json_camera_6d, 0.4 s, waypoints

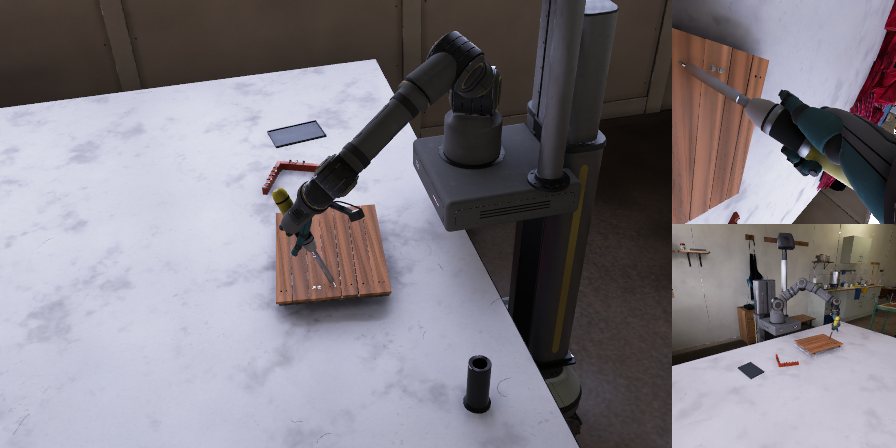R -78 -1 1510, -2 5 100, -79 61 -4, 0, tips 57 80 65, 18 26 66, 4 23 54. Base. Camera 1802, -6 -80 -59
{"arm": {"position": [-0.078, -0.001, 1.510], "rotation": [0.611, 0.791, -0.033, -0.791, 0.610, -0.045], "gripper": 0.000, "thumb": [0.057, 0.080, 0.065], "index": [0.018, 0.026, 0.066], "middle": [0.004, 0.023, 0.054]}, "base": [0.000, 0.000, 0.000]}

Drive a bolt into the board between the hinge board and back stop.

{"arm": {"position": [-0.038, -0.010, 1.485], "rotation": [0.402, 0.903, 0.150, -0.895, 0.422, -0.141], "gripper": 0.000, "thumb": [0.054, 0.080, 0.067], "index": [0.017, 0.026, 0.059], "middle": [0.004, 0.027, 0.049]}, "base": [0.000, 0.000, 0.000]}
